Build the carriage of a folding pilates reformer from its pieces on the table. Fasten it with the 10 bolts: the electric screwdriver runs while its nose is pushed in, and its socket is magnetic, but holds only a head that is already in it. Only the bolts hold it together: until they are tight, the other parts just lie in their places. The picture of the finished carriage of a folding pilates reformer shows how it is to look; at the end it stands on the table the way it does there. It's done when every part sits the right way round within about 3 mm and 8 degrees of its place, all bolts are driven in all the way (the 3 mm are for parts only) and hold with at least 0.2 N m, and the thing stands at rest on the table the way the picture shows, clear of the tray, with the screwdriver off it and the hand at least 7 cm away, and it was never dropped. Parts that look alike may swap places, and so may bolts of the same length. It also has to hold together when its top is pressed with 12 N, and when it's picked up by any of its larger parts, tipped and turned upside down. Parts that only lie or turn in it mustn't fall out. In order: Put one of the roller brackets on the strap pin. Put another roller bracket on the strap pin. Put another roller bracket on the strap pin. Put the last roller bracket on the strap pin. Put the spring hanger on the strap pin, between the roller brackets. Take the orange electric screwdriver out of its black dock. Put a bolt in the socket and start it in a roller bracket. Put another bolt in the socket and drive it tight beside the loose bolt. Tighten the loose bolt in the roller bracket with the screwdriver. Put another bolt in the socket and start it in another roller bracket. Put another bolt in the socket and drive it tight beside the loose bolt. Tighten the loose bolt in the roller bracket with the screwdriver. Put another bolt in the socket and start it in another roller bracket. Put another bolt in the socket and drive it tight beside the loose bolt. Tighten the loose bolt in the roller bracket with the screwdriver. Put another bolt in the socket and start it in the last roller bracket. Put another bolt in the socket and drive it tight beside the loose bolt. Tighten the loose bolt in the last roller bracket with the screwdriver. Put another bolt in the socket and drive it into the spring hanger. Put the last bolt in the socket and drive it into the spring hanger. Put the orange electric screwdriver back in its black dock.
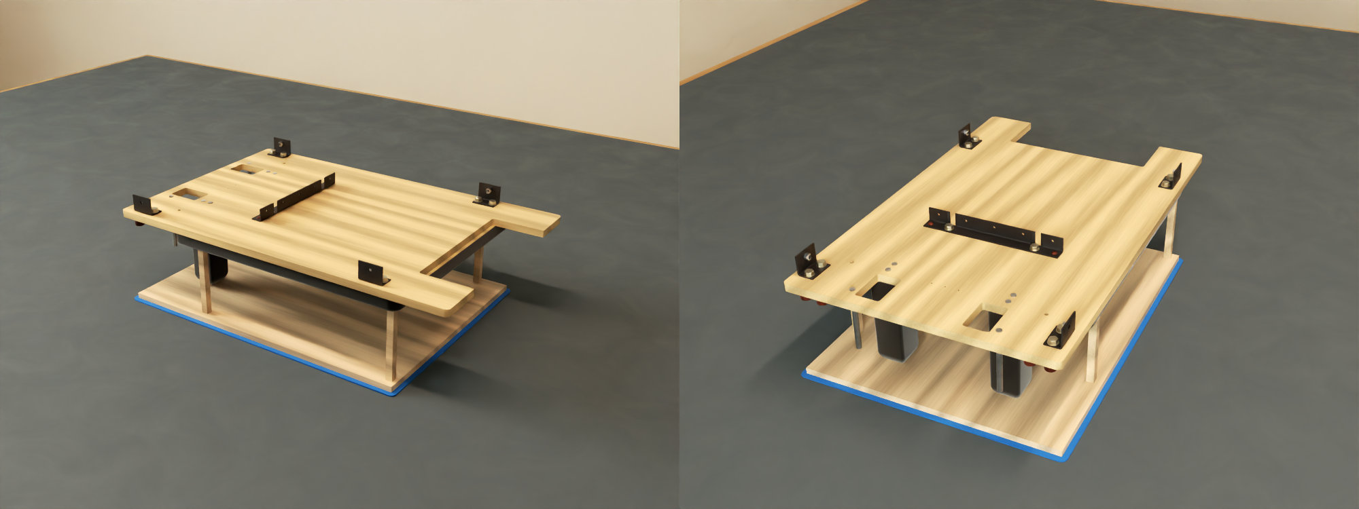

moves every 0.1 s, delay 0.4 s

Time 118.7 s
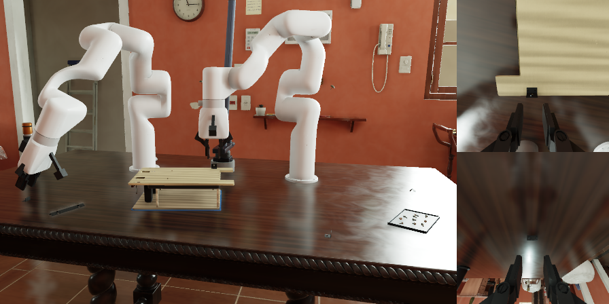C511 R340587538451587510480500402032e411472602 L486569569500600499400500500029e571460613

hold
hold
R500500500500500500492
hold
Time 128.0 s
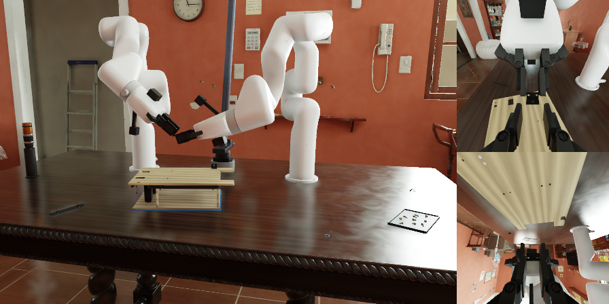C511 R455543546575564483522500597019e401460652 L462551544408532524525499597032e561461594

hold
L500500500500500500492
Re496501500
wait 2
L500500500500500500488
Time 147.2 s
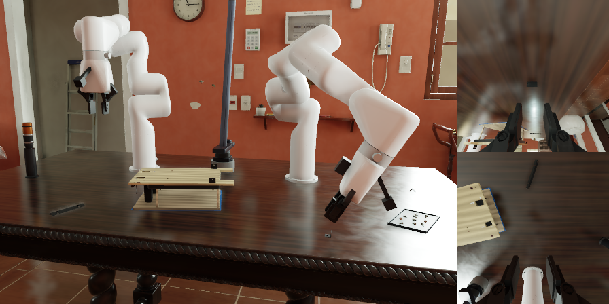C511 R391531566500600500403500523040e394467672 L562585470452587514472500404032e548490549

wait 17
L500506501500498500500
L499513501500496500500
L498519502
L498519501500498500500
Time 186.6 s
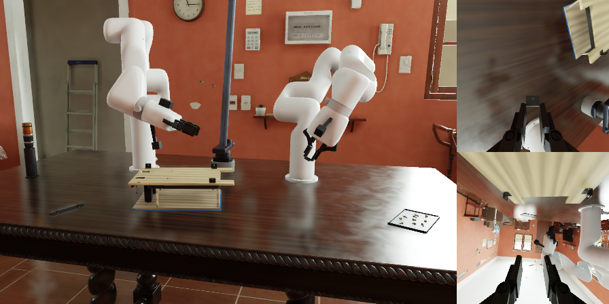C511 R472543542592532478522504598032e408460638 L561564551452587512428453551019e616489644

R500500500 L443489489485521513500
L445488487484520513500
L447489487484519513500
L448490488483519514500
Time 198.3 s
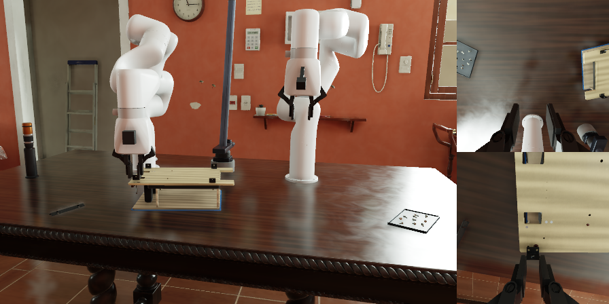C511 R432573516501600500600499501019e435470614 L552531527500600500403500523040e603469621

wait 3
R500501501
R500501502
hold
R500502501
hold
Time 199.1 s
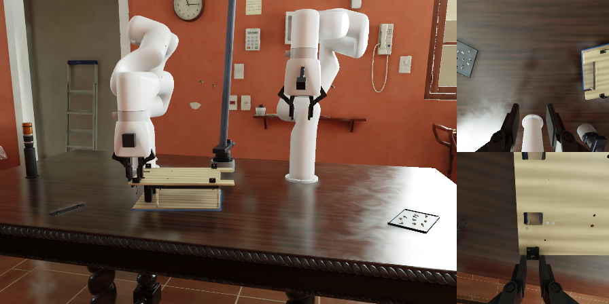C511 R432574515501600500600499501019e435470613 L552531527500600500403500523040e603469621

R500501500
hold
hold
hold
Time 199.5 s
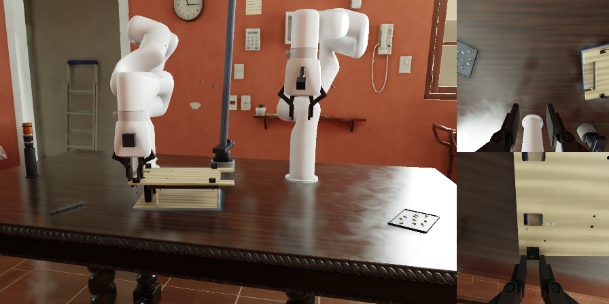C511 R432574516501600500600499501019e435470614 L552531527500600500403500523040e603469621

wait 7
Re493498499
hold
hold
hold
hold
hold
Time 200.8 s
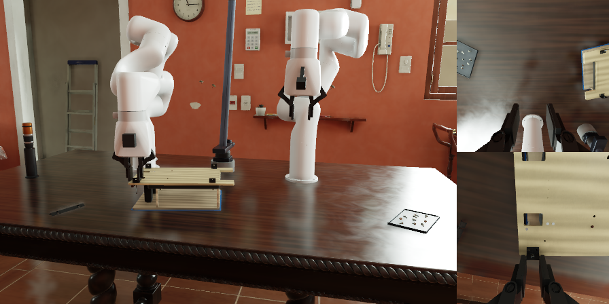C511 R432574516501600500600499501019e433470613 L552531527500600500403500523040e603469621

hold
hold
R500501501500500500514
R500501501500500500505
hold
hold
R500499498500500500505
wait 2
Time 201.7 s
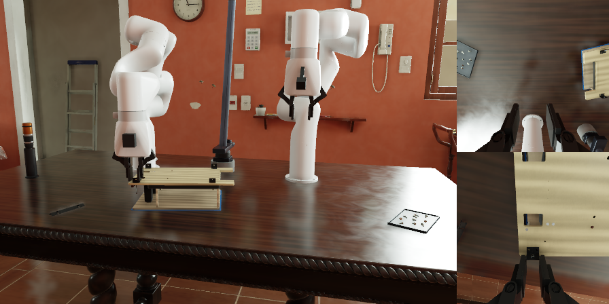C511 R432574516501600500600499501024e433470613 L552531527500600500403500523040e603469621

hold
R500499500
R500495501
R500491501
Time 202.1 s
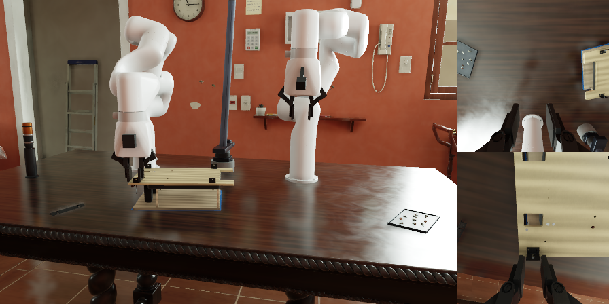C511 R432574516501600500600499501029e433470613 L552531527500600500403500523040e603469621

R500486500
R500484499e499497505
R501488499
hold
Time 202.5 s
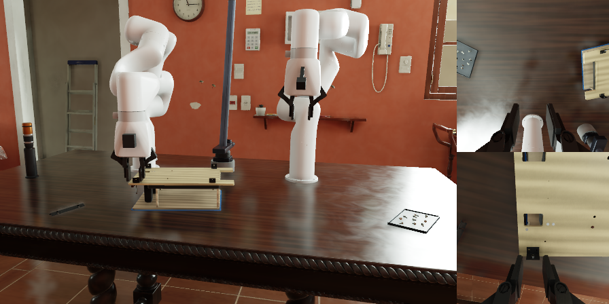C511 R432573516501600500600499501029e433469614 L552531527500600500403500523040e603469621

hold
hold
hold
hold
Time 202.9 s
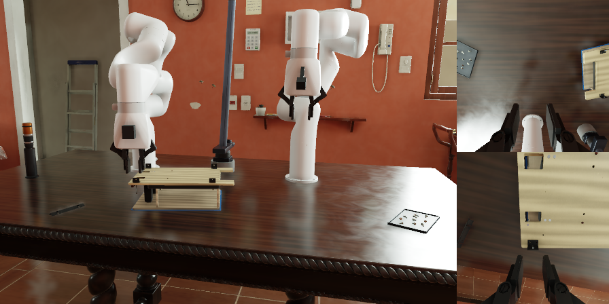C511 R432568516501600500600499501029e432468616 L552531527500600500403500523040e603469621

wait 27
R498494499500499500500
R496486498500497500500
R491485496501491498500
R486493497504482497500
R479502496506473495500
R475506493506466493500
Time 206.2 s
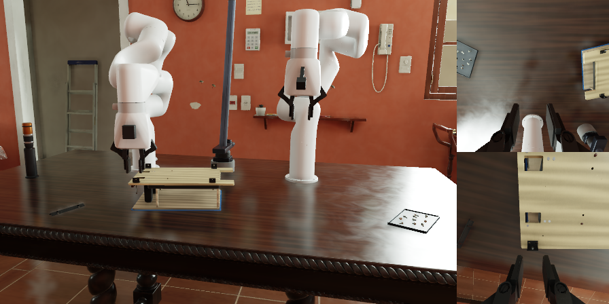C511 R431567516501600500600499502029e431468616 L552531527500600500403500523040e603469621

R468508494505462492500
R467506495505459490500
R470504496504459488500
R467504496504460487500
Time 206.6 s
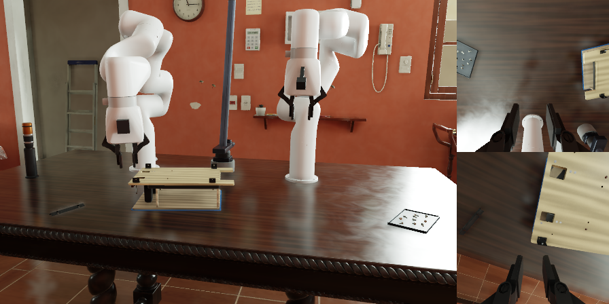C511 R425564514505600506595493531029e429470610 L552531527500600500403500523040e603469621

R467504496502461486500
R470505496502461485500
R470507496501461485500
R469507496500461483500
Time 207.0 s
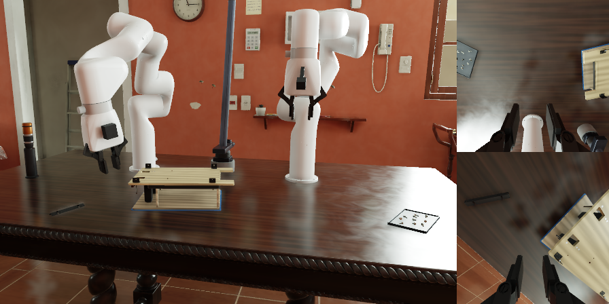C511 R412567513513598517560478577029e423475600 L552531527500600500403500523040e603469621

R467506496499463482500
R468506496499463481500
R469507496499464480500
R470506496498465480500
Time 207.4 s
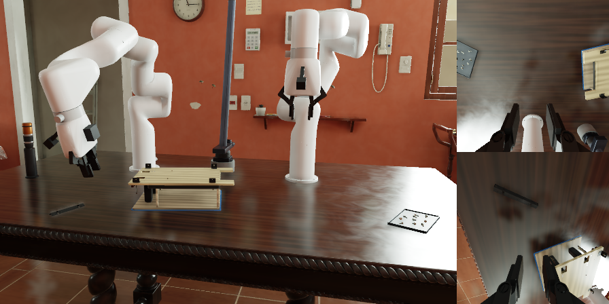C511 R398569512520594529504470595029e414482590 L552531527500600500403500523040e603469621

R471508496497469480500
R476511495497472481500
R482518497498480486500
R490523498499488492500
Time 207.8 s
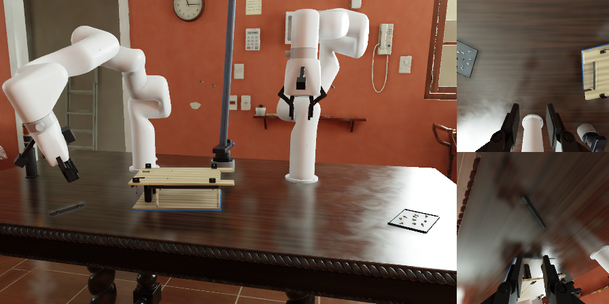C511 R385571510527588539448479583029e402494581 L552531527500600500403500523040e603469621

R496523498499494496500
R500518499
R499509498500500500500
R500504499
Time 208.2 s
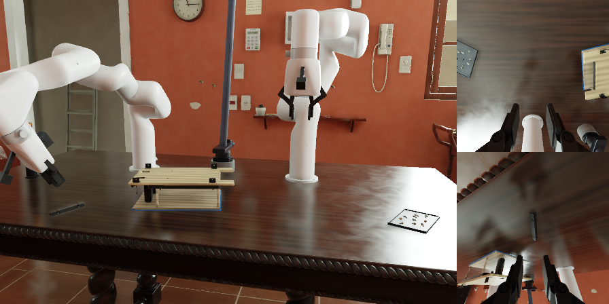C511 R375577509532583545419499559029e391510576 L552531527500600500403500523040e603469621

hold
hold
hold
hold
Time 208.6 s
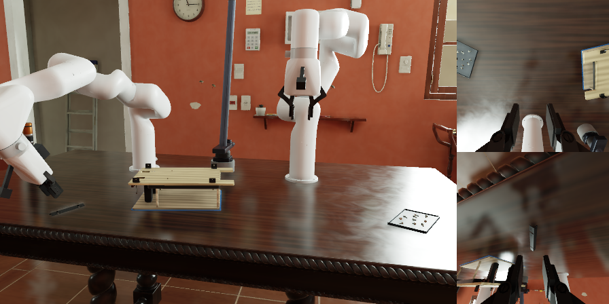C511 R374583508532583546418500557029e391513575 L552531527500600500403500523040e603469621

hold
hold
hold
hold
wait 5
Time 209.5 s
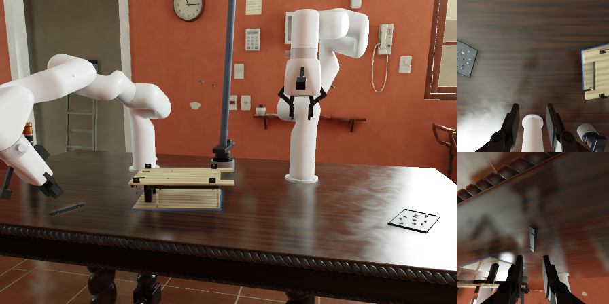C511 R375583508532583546418500557029e391513575 L552531527500600500403500523040e603469621

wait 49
L500500500500500500480
L495502499
R499500501 L486504496499501501500
L474506493499503502500
L463509488498505502500e490492481
R500499500 L455511485497506503500
L449514483496506503500
L447514483496506504500
L444514484496506504500
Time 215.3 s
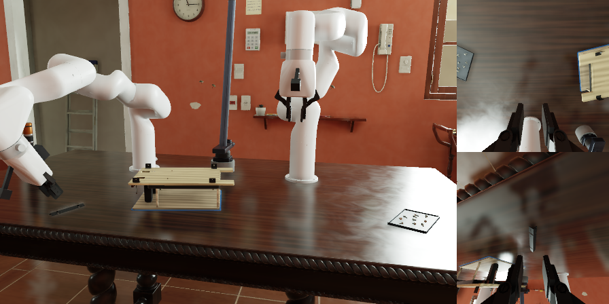C511 R374583509532583546418500557029e391513575 L544533525498600499403499526020e600466616

L445511486496506504500
L442511488496507504500
L444509490496506504500
L445508493495506504500
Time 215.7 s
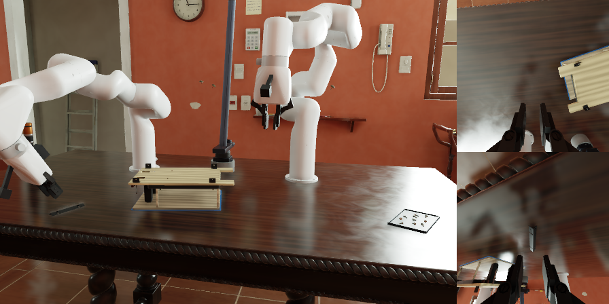C511 R374583509532583546418500557029e391513575 L523538519494600495406496534020e588461606

L445507496495506503500
L444508497495506503500
L443509499496506503500
L443509498495506504500
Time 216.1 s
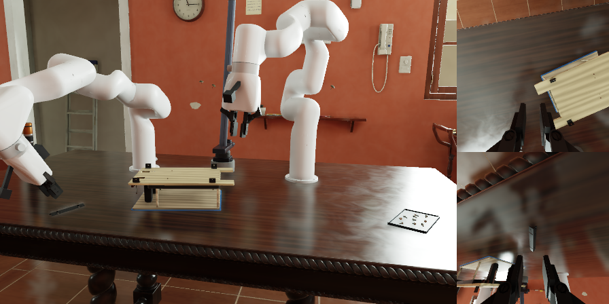C511 R374583509532583546418500557029e391513575 L500543515489599491410494543020e573460599

L445509498495506504500
L445510500495506503500
L445512502496506503500e463512495
L444514503495506503500
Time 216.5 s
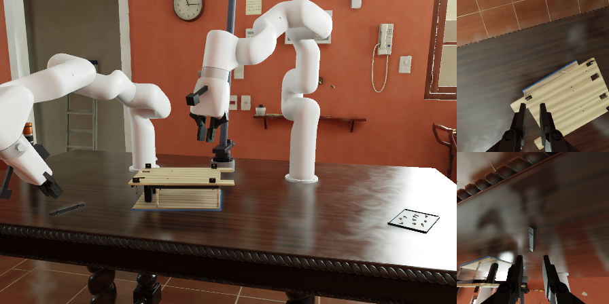C511 R374583509532583546418500557029e391513575 L476546514485598487414493551020e558461595

L443518503495506503500
L444519504495506503500
L445520504495506503500
L449518506495506502500
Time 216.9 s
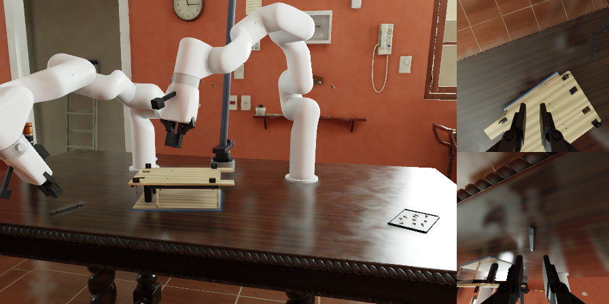C511 R374583509532583546418500557029e391513575 L454551515479596482419493558020e542467592

L451517505495506503500
L454518507495506503500
L457521507495505502500
L459523510496505502500
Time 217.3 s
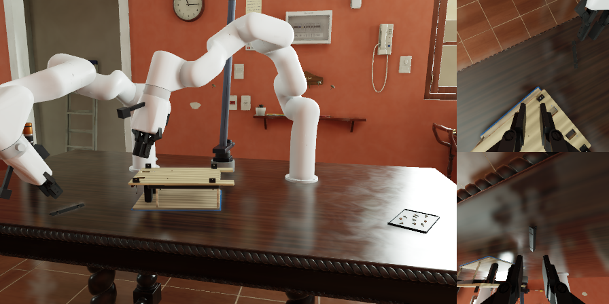C511 R374583509532583546418500557029e391513575 L431558517474594478424495565020e527476590

L460525511496505502500
L462526510495504502500
L465526507496503502500
L470527502497503502500
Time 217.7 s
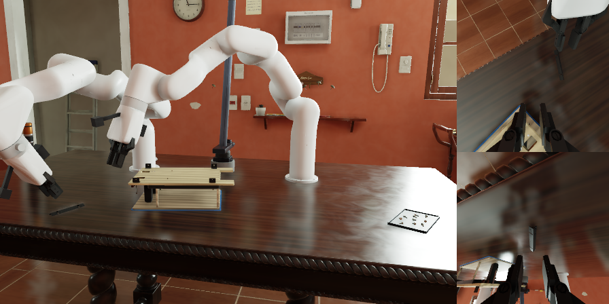C511 R374583509532583546418500557029e391513575 L412566521470592474430497571020e516486588

L475527496
L479524495
L484518494
L491512494
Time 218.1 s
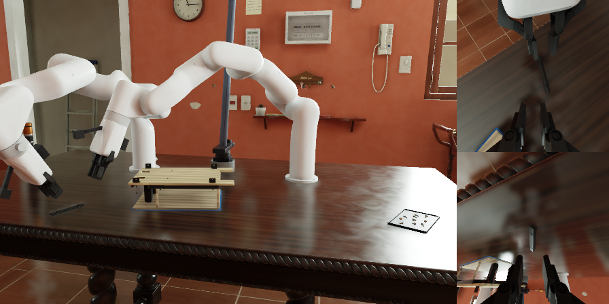C511 R374583509532583546418500557029e391513575 L397577525467590472434500575020e507500587

L495507498
hold
L499500499
hold
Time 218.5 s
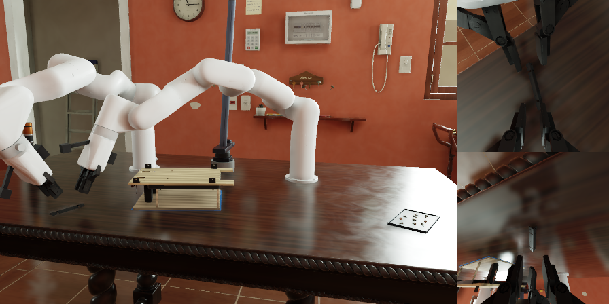C511 R374583509532583546418500557029e391513575 L389587523466589471435500576020e503513584

hold
hold
hold
hold
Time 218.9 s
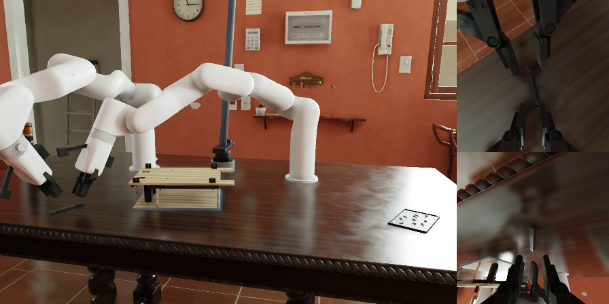C511 R374583509532583546418500557029e391513575 L388588523466589471435500576020e502514584

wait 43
R500501500500500500496 L500501500
R500507500 L501504500
R501514501 L502508501
R502518502500500500506 L502511501
R502518502 L501510501
R502515501 L501509500
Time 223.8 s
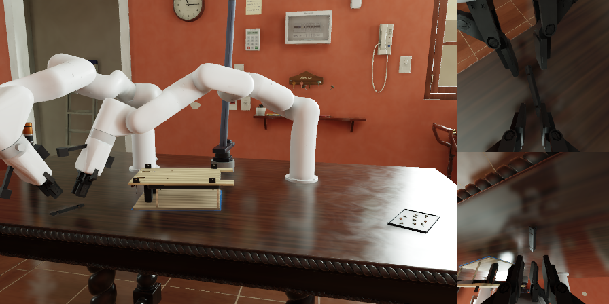C511 R374583508532583546418500557029e391513575 L388588522466589471435500576020e502514584

R501514500 L501507499
R502511499 L501505500
R501507499 L501502500
hold
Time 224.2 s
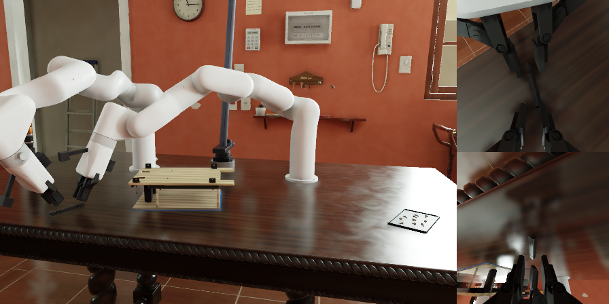C511 R375590509532583546418500557025e392513575 L388592523466589471435500576020e502515584

hold
hold
hold
hold
